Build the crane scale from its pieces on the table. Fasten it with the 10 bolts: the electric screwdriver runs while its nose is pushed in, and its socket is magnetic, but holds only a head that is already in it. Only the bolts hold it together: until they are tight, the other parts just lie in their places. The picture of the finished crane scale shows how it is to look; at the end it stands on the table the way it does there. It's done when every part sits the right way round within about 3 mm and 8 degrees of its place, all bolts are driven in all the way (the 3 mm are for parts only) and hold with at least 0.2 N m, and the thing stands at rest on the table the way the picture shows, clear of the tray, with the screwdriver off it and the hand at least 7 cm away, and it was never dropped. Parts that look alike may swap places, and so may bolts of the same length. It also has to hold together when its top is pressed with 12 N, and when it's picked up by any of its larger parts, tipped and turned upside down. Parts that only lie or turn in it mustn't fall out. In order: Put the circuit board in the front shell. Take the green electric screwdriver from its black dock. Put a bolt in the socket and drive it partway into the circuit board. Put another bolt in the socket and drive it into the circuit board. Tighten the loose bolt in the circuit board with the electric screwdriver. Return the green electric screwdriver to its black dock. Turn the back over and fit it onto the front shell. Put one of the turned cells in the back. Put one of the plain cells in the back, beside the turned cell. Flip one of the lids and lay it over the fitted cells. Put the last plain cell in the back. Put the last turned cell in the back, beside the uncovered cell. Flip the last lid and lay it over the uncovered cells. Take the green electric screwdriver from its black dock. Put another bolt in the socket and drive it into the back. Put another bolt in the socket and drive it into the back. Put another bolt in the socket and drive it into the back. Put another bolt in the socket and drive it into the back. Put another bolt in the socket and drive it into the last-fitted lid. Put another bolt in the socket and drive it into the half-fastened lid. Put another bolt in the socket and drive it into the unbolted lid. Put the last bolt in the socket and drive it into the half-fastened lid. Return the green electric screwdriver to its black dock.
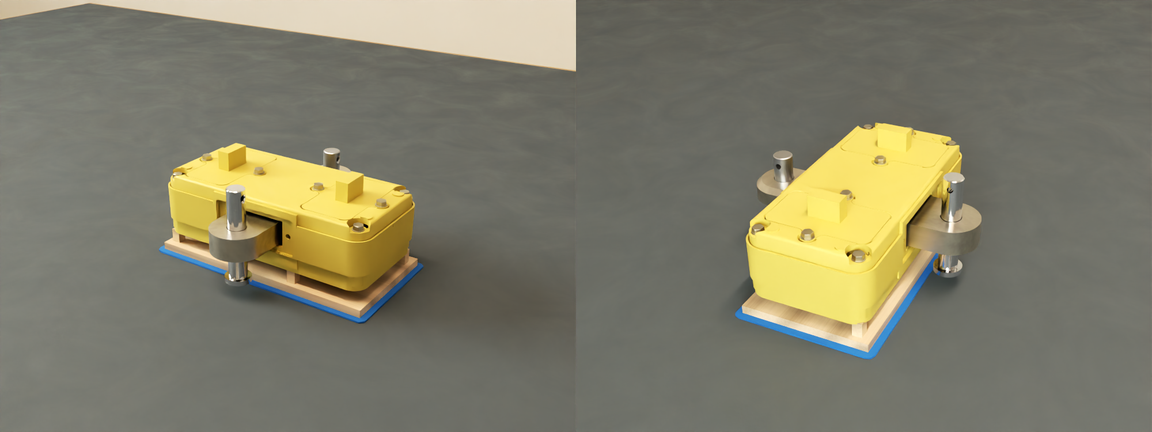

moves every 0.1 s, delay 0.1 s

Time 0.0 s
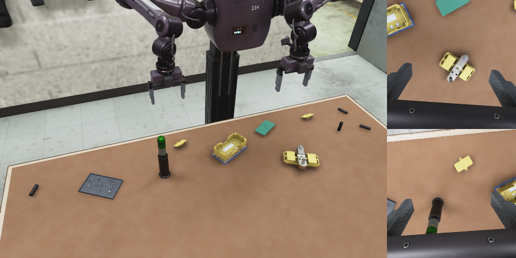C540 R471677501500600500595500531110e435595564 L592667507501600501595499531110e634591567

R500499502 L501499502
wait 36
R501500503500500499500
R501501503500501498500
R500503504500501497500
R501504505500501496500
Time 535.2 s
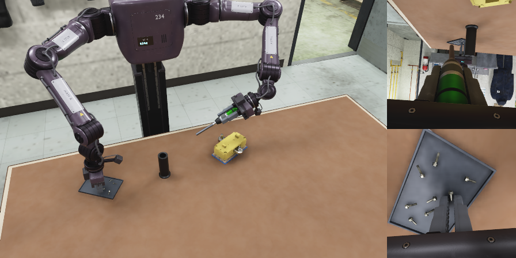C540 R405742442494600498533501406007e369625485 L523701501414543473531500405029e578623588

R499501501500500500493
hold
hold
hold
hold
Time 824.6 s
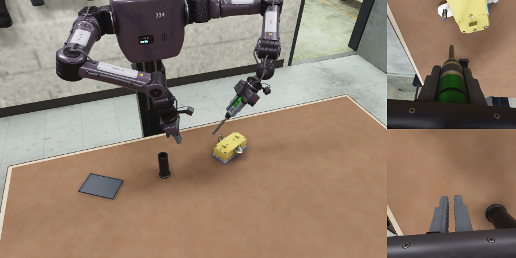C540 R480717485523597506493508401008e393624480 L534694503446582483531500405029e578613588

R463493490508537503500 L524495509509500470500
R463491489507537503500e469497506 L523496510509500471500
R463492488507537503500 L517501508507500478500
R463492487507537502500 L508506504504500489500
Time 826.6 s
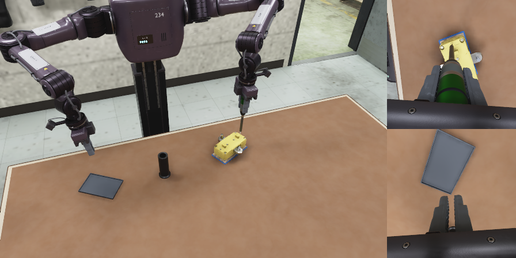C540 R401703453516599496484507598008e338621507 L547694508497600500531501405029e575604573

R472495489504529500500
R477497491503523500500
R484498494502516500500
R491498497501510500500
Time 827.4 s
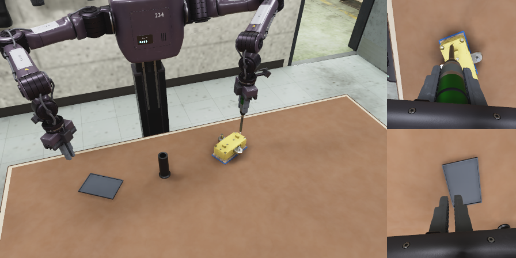C540 R386701446514599495537500593008e336621510 L547694508497600500531501405029e575604573

hold
hold
hold
hold
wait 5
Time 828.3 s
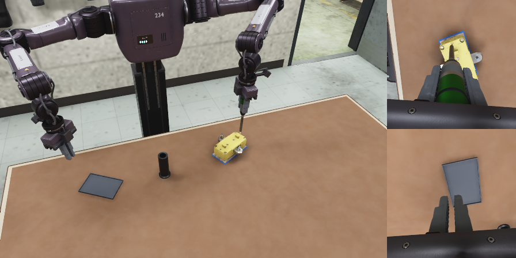C540 R386700446513599495537500593008e336621510 L547694508497600500531501405029e575604573

hold
hold
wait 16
L500500501
L500503500
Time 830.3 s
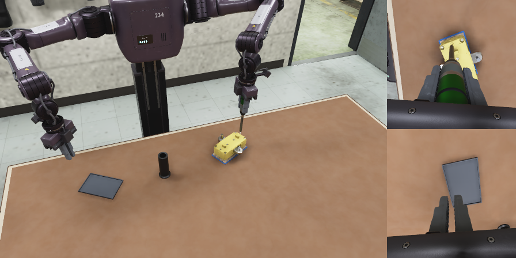C540 R386700446513599495537500593008e336621510 L547694508497600500531501405029e575604573

L500504500
L501504501
L501502502
L500500502
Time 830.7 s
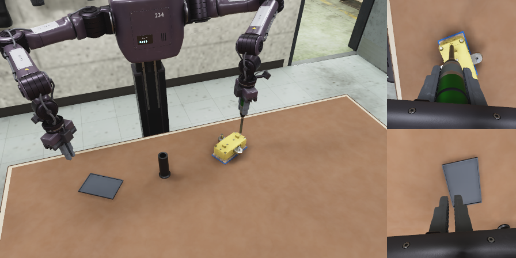C540 R386701446513599495537500593008e336621510 L547696507497600500531501405029e575605573

hold
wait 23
L500500501
L500501501
L500503502
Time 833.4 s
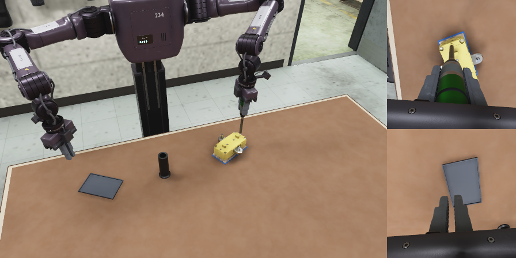C540 R386700446513599495537500593008e336621510 L547697507497600500531501405029e575605573

L500504502
L499503501
L500503501
L500503501
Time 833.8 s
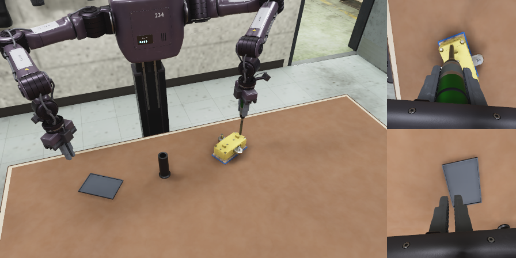C540 R386700446513599495537500593008e336621510 L547699507497600500531501405029e575606572

L500505501
L500506501
hold
hold
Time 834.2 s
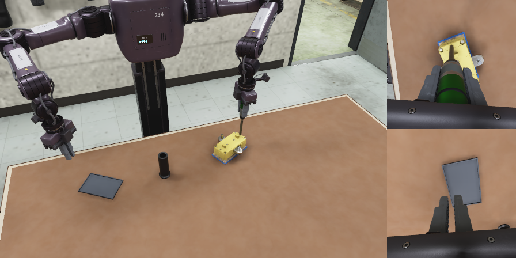C540 R386700446514599495537500593008e336621510 L547700507498600500531501405029e575606572

hold
hold
hold
hold
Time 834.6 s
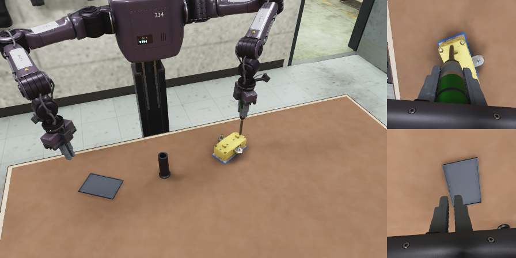C540 R386701446514599495537500593008e336621510 L547700507498600500531501405029e575606571

hold
hold
L501504501
hold
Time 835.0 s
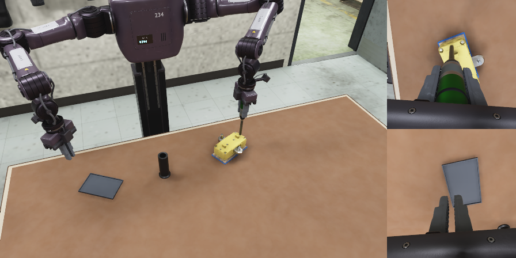C540 R386701446514599495537500593008e336621510 L547700507498600500531501405029e575606571

hold
L500504502
hold
L500504501
